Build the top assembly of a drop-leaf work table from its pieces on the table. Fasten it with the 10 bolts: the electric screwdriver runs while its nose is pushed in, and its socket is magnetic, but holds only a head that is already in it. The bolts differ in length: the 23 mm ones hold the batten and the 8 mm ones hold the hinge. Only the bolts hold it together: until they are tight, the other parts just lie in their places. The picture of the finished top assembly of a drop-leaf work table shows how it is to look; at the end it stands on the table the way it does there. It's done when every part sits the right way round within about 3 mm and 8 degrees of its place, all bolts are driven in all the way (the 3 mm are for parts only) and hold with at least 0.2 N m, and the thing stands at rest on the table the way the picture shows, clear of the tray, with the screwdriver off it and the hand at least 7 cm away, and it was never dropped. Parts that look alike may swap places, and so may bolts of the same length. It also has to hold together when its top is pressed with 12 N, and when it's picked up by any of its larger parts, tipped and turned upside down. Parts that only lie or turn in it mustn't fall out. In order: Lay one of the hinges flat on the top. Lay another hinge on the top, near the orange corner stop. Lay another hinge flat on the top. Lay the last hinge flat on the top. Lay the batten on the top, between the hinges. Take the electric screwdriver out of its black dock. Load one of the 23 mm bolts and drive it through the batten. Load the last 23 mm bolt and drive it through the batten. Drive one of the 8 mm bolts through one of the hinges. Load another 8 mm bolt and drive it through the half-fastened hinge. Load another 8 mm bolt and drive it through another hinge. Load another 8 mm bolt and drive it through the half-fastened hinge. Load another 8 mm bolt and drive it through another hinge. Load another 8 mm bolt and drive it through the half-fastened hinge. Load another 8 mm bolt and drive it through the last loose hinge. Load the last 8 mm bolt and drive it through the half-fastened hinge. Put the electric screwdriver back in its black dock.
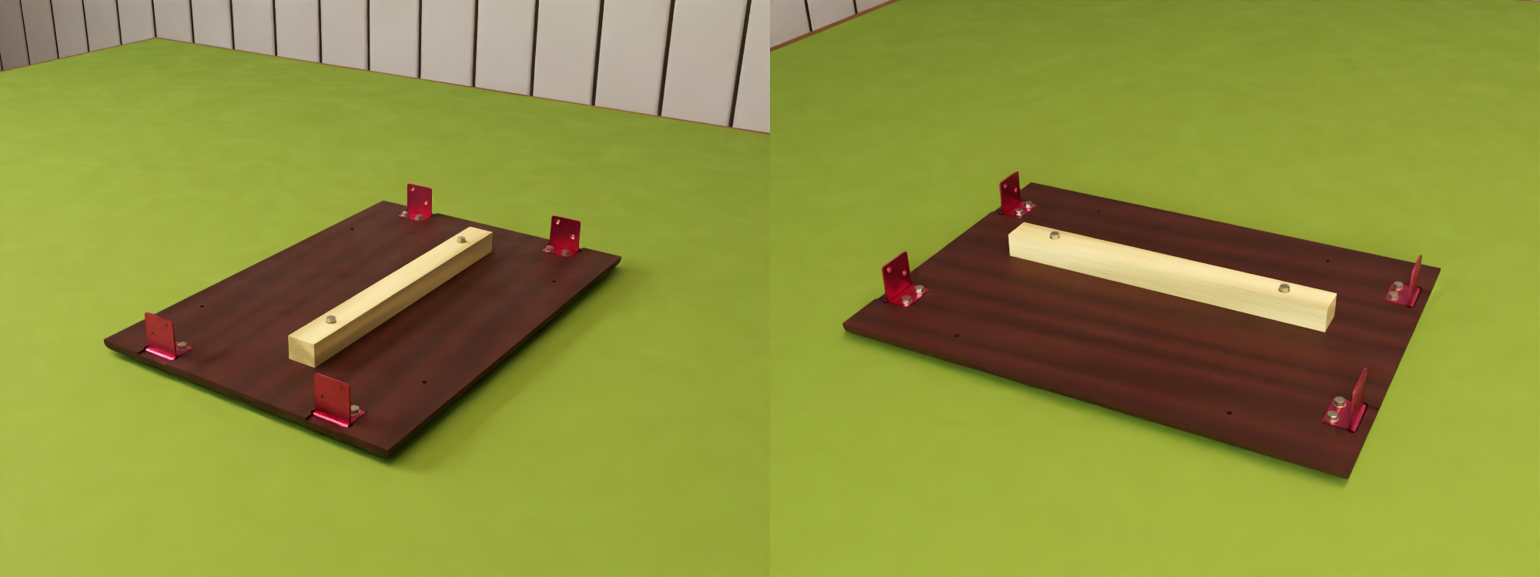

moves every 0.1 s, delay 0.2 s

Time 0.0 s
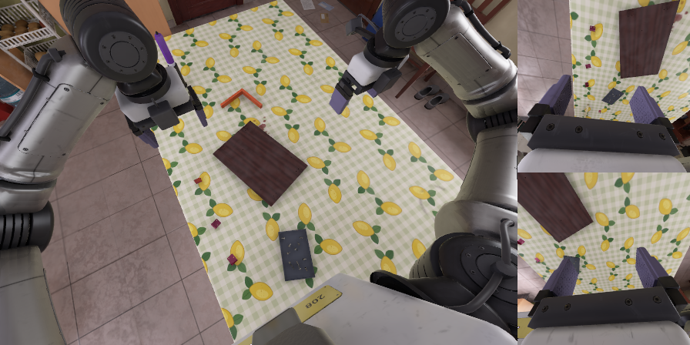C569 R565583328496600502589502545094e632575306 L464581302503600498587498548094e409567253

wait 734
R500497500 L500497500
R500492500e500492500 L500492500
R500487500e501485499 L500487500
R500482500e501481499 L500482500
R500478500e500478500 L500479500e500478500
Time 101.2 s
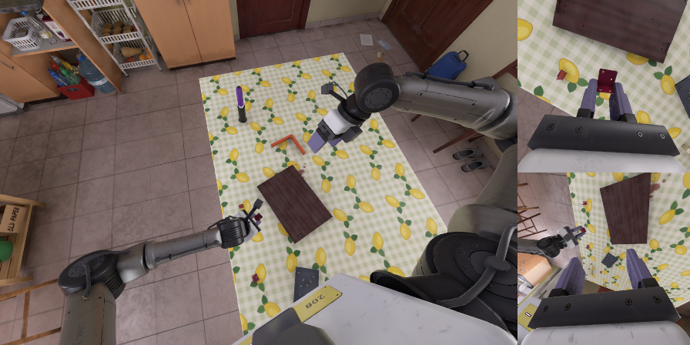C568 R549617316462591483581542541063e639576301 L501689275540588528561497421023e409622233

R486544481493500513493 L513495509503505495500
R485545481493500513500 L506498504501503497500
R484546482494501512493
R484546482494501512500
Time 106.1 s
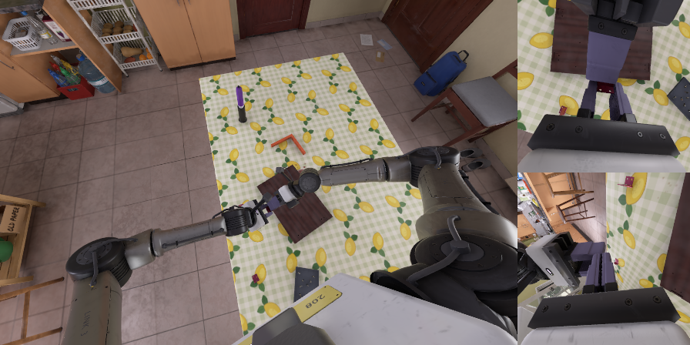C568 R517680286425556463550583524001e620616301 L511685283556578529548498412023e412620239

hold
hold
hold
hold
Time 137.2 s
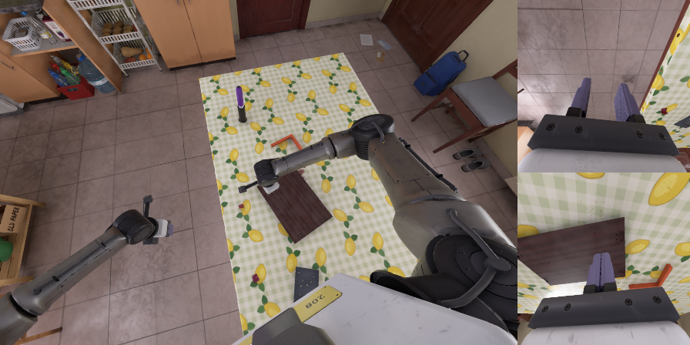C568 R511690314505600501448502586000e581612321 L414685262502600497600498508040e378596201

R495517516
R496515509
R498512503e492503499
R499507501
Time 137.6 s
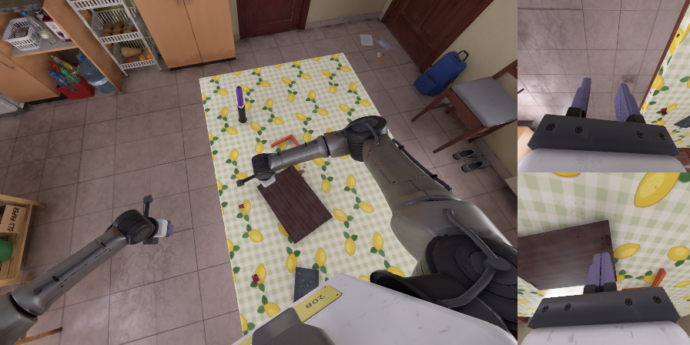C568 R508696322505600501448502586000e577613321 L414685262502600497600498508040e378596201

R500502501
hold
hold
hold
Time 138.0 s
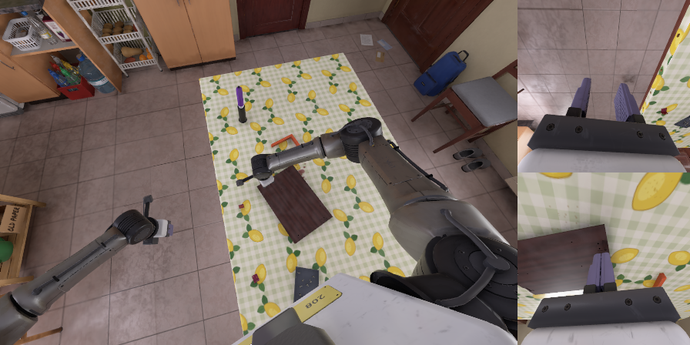C568 R508699323505600501448502585000e575614320 L414685262502600497600498508040e378596201

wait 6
R500500500500500499500
hold
hold
R500501500
R500504500
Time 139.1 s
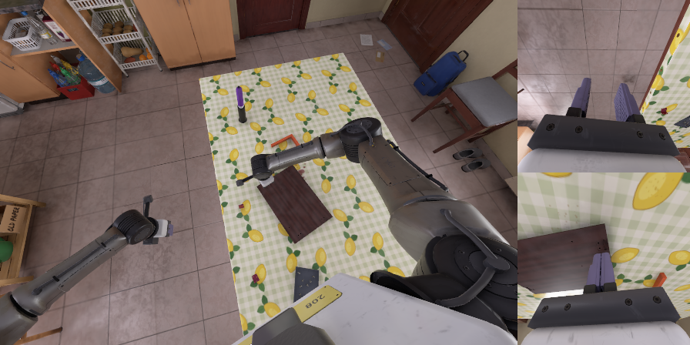C568 R508699323506600501448502586000e575614320 L414685262502600497600498508040e378596201

R499507500
R500512500
R500516500500500501500
R500516499
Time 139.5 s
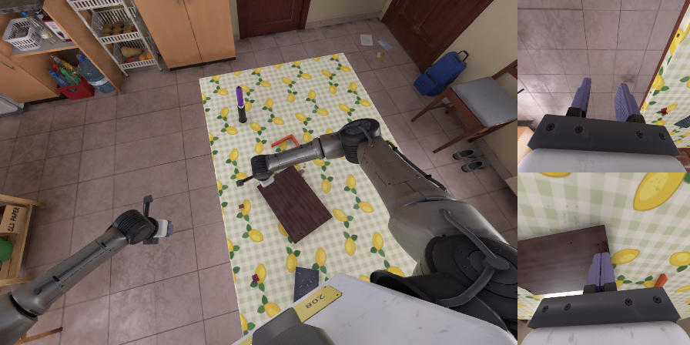C568 R508701323506600501448502586000e574615320 L414685262502600497600498508040e378596201

R500513499
R500509500
R500505501
R500503501
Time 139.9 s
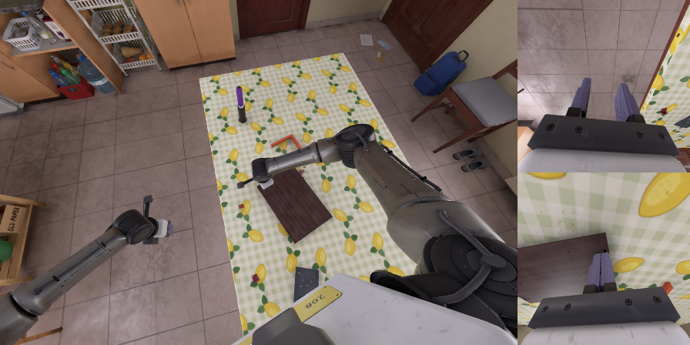C568 R508708323505600501448502586000e573619318 L414685262502600497600498508040e378596201

hold
R500501500
R500501500
R500502500
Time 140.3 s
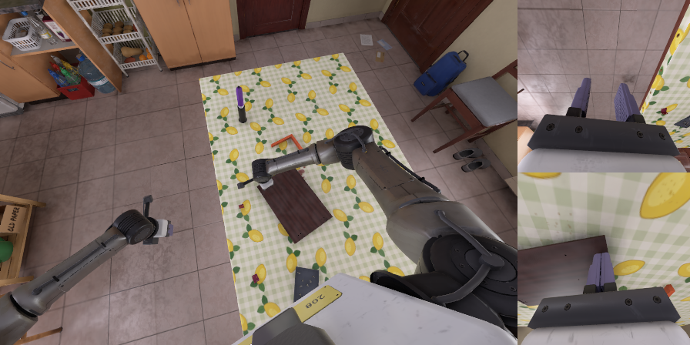C568 R508709323505600501448502586000e572619317 L414685262502600497600498508040e378596201

R500502499
R500502499
R499502500
hold
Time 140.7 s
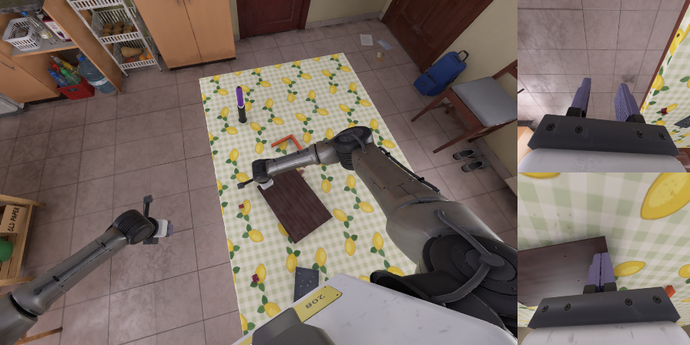C568 R508710323505600501448502586000e572620317 L414685262502600497600498508040e378596201

R499500500
R499500499
hold
R499500499498500503500
R499500500497500505500
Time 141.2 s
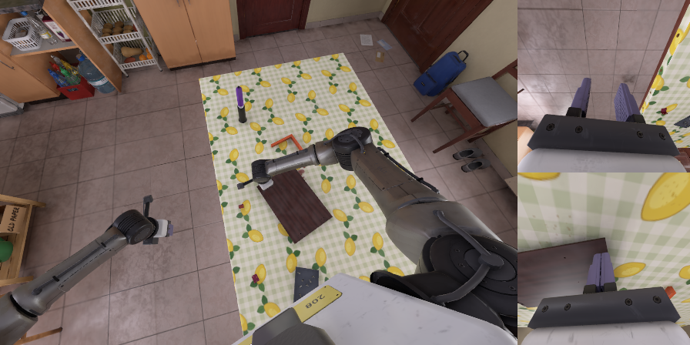C568 R508710323505600501448502586000e572620317 L414685262502600497600498508040e378596201

R500501500497500505500
R500501500498500504500
hold
R500501500499500501500
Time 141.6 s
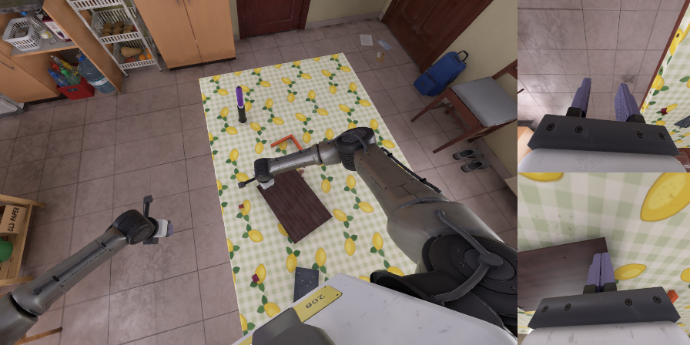C568 R508711323499600497448502585000e574620317 L414685262502600497600498508040e378596201

hold
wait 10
R500501499500500500526
hold
hold
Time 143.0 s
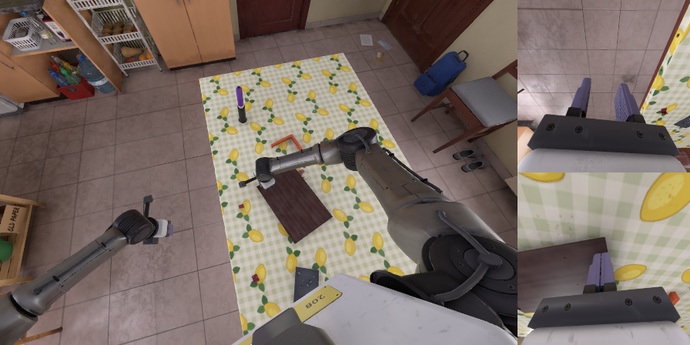C568 R508711323498600496448502585000e575620317 L414685262502600497600498508040e378596201

hold
R500500501
hold
hold
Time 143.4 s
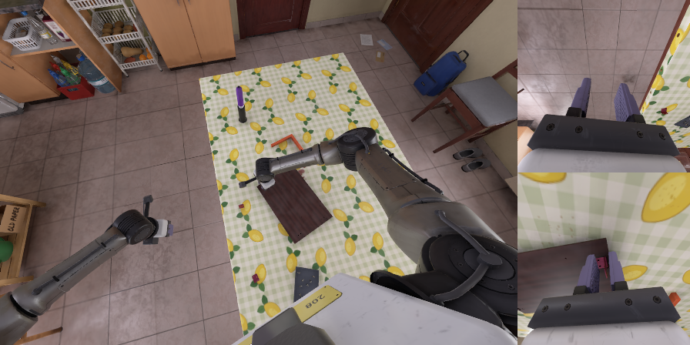C568 R508711323498600496448502585023e575620317 L414685262502600497600498508040e378596201

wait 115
R500499500
R501496500
R501492500
R500486499
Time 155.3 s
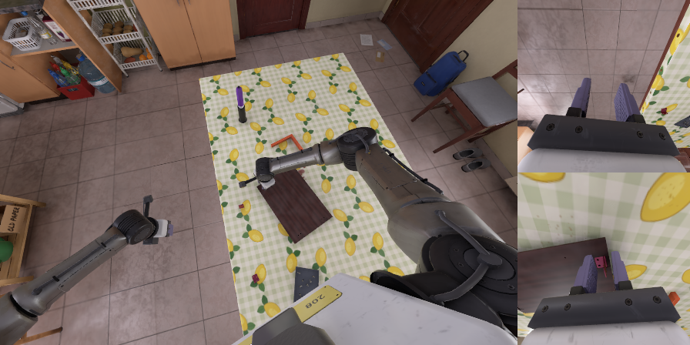C568 R508711323498600496448502585026e575620317 L414685262502600497600498508040e378596201

R498481498
R492479493499502499500
R486481486498505499500
R476485478497507498500e482500502
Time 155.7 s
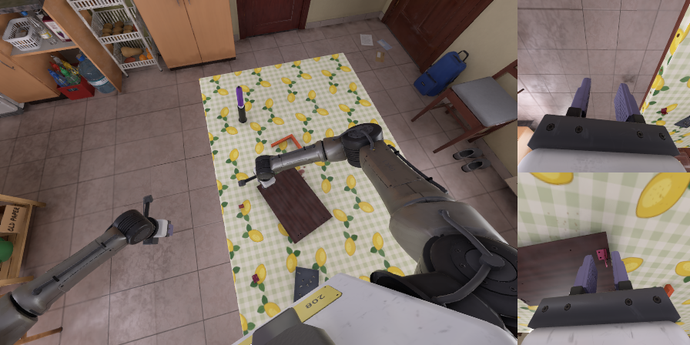C568 R508704322498600496448502586026e577617318 L414685262502600497600498508040e378596201

R470490472496508498500
R465493469496509498500
R465494467496510498500
R466496468495511498500
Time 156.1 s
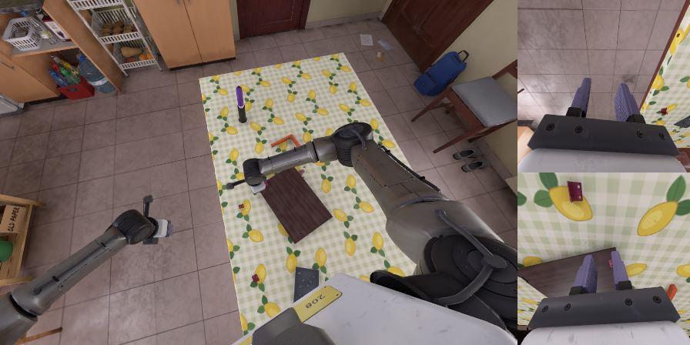C568 R497698312500600492458507591026e571617319 L414684262502600497600498508040e378596201

R470500472495510498500
R477507479496508498500
R484513485497507499500
R491515493
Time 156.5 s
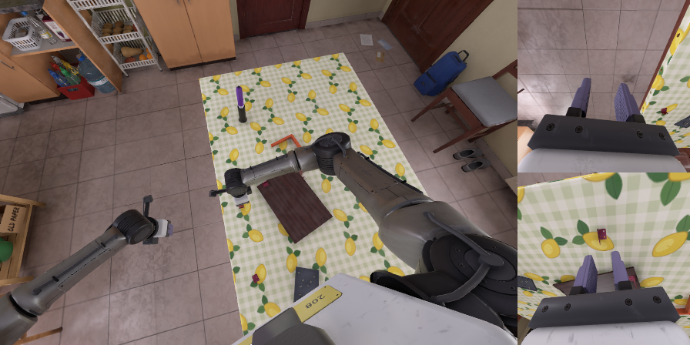C568 R483697299501599485473515595026e557623314 L414684262502600497600498508040e378596201

R497513498499502500500e494503495
R500507501
hold
R500500500
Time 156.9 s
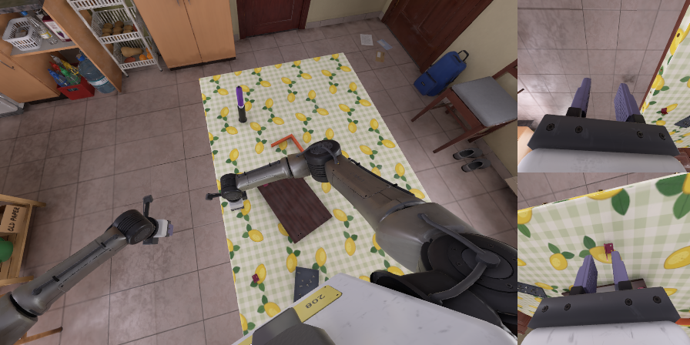C568 R480703296501598482479518596026e552627310 L414685262502600497600498508040e378596201

hold
hold
hold
hold
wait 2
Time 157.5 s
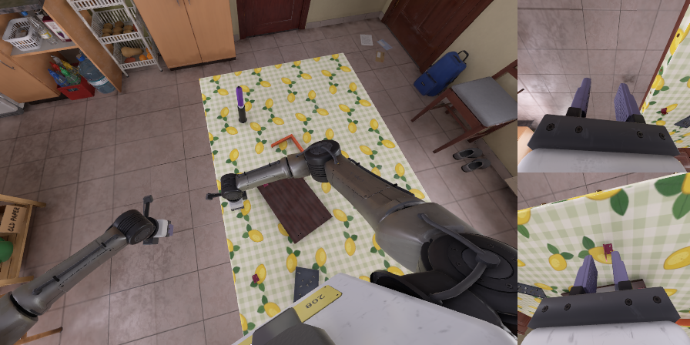C568 R480703296501598482479518596026e552627310 L414685262502600497600498508040e378596201

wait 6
R500501500500500500503
R500503499
R501506499500500500492
R501509498
R501512498500500500484
R501514498
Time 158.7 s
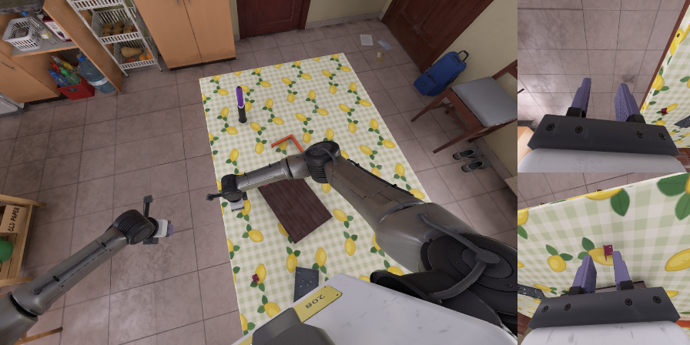C568 R480705296501598482479518596029e552627309 L414685262502600497600498508040e378596201

R500515498500500500490
R501512499
R501508500
R500505500
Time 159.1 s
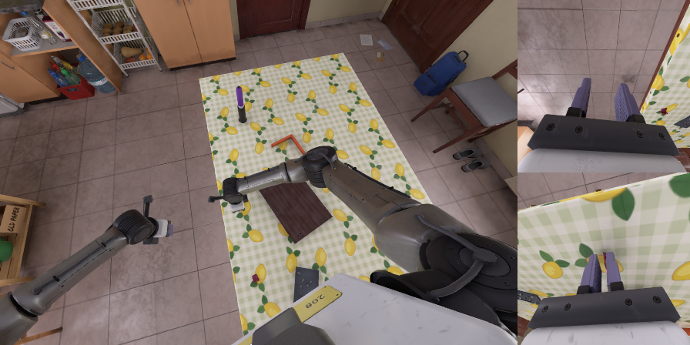C568 R481711295501598482479518596012e550630307 L414685262502600497600498508040e378596201

hold
hold
R500500500500500500488
hold
hold
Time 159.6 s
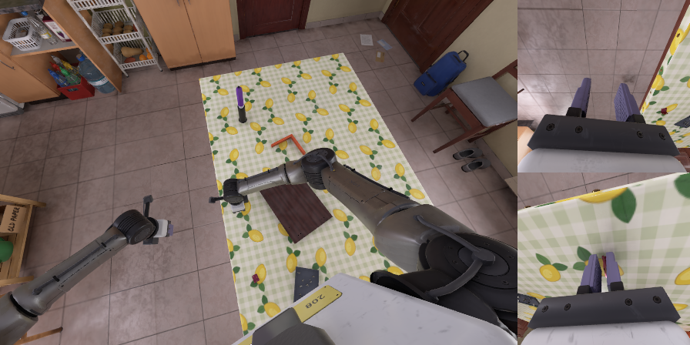C568 R481713295501598482479518596012e550631306 L414685262502600497600498508040e378596201

hold
hold
hold
hold
hold
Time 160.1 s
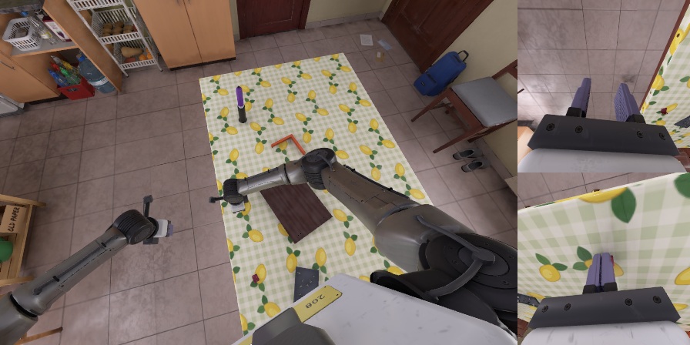C568 R481713295501598482479518596000e550631306 L414685262502600497600498508040e378596201

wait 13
R500497499
R500493499
R500487500
R501481502500501500500
R505479505500506500500
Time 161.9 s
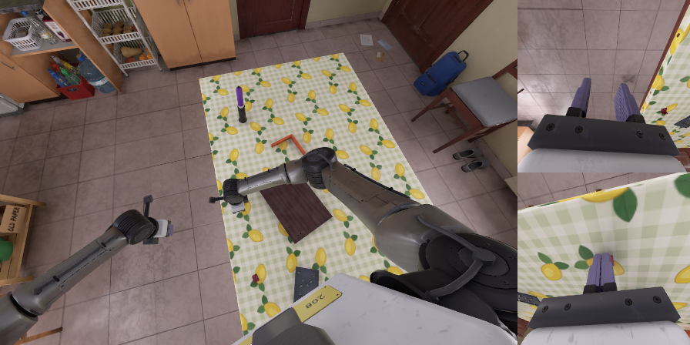C568 R481712295501598482479518596000e550630306 L414685262502600497600498508040e378596201

R509480508501511500500
R514486510501517499500
R516491513501523499500e523496507
R519495515501526499500
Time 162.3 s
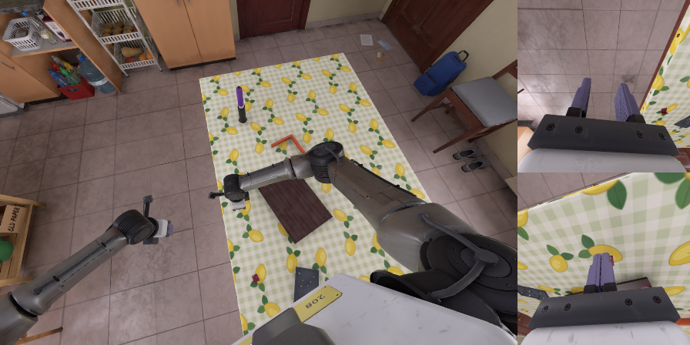C568 R483703297500599483487517598000e555627310 L414685262502600497600498508040e378596201

R520496517501528499500
R522497517501528499500
R522497517501528499500
R523498517501528498500
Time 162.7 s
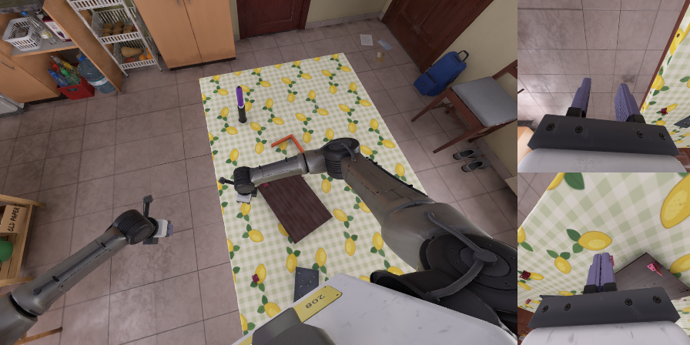C568 R492700303495599486525515596000e566626312 L414685262502600497600498508040e378596201

R522497518501528498500
R521497518501528498500
R520497517501528498500e521496500
R520497516500529498500
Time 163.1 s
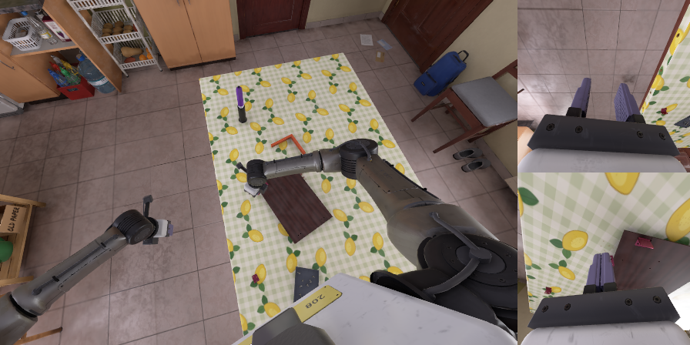C568 R503698309492599490563513576000e578626312 L414685262502600497600498508040e378596201

R520496517500529498500
R521497517500528498500
R521498517500528498500
R522497517500528498500
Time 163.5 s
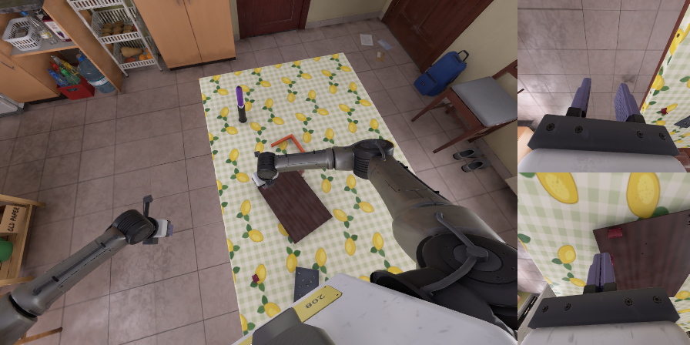C568 R512697315491599494590510542000e587625311 L414684262502600497600498508040e378596201

R521496517499528499500
R521496518499528499500e517494498
R522496518499528498500
R521496517499528498500
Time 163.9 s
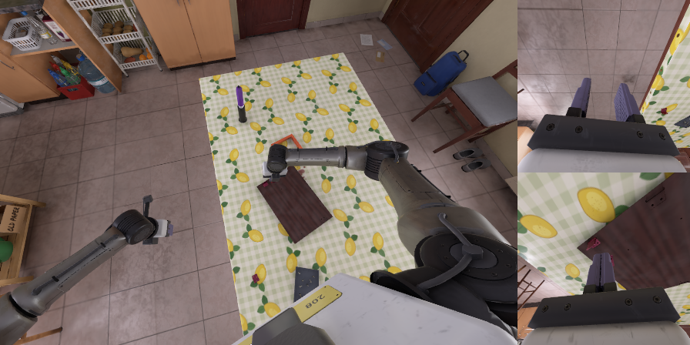C568 R521695321492600497600508500000e596624309 L414684262502600497600498508040e378596201

R521496516499528499500
R521496516499528499500
R522497516498528499500
R520499516498527499500
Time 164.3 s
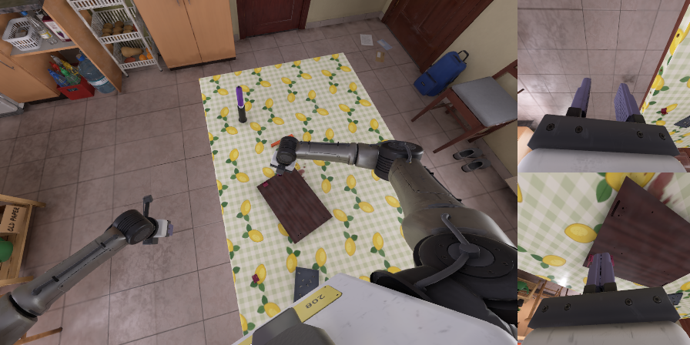C568 R529693328493600499591506458000e603622308 L414684262502600497600498508040e378596201

R518502515499526499500
R514507512499521500500e506498498
R511512508499516500500
R507514505500510500500
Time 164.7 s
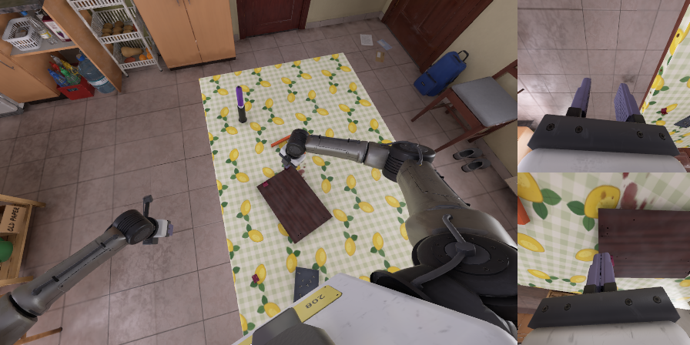C568 R537693335494600499565503424000e608621306 L414684262502600497600498508040e378596201

R502513500500504500500
R500508499
hold
hold
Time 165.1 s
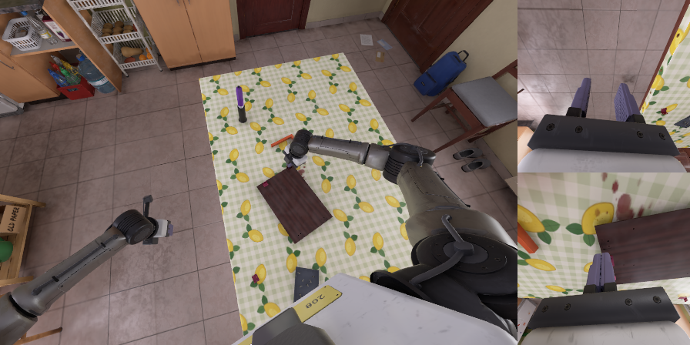C568 R540698337494600499552502415000e608622305 L414684262502600497600498508040e378596201

hold
R500500500
hold
hold
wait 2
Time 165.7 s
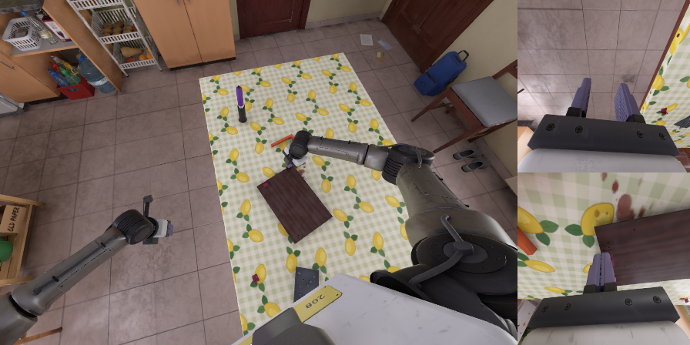C568 R540699337494600499552502415000e608622304 L414684262502600497600498508040e378596201

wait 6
R500502500
R499504501
R499509500
R499515500
R500517499
R499516499
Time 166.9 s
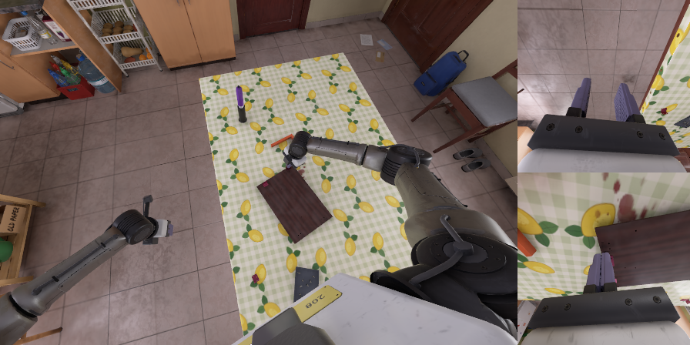C568 R539701337494600499552502415000e607623304 L414684262502600497600498508040e378596201

R499512500
R500507501
R500503501
R501502500
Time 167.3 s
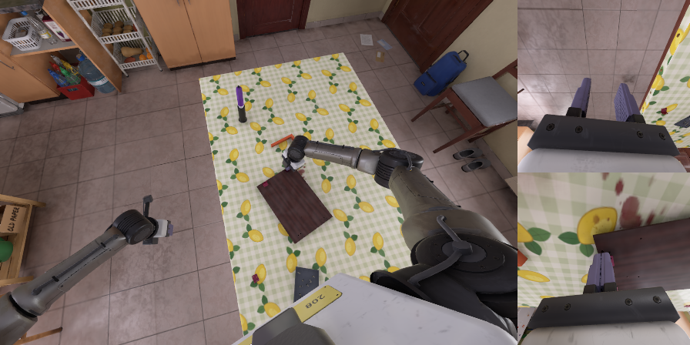C568 R539708337494600499552502415000e604626303 L414684262502600497600498508040e378596201

R501502500
hold
R500501500
R500502500
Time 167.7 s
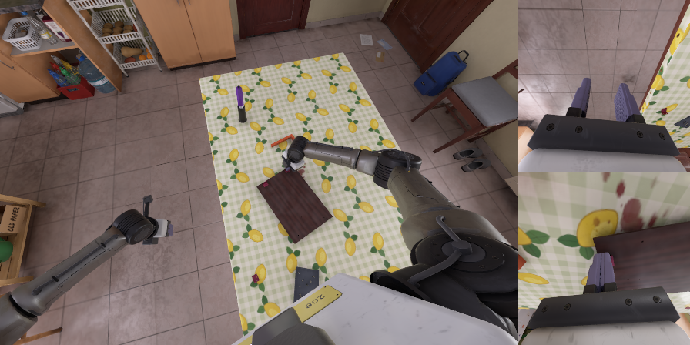C568 R540709337494600499552502415000e603627303 L414684262502600497600498508040e378596201

hold
R500502500
hold
hold
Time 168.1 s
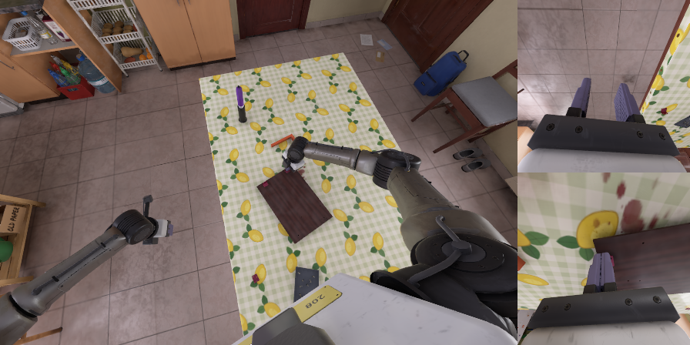C568 R540710337494600499552502415000e603627303 L414684262502600497600498508040e378596201

R501500501
hold
R501500501501501498500
R500500501503500496500
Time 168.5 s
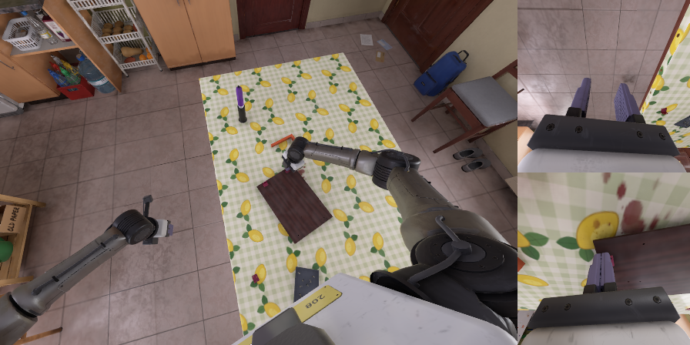C568 R540710337494600499552502415000e603627303 L414684262502600497600498508040e378596201

R500500501504500495500
R500500500503500496500
R500500500502500497500
R500500499
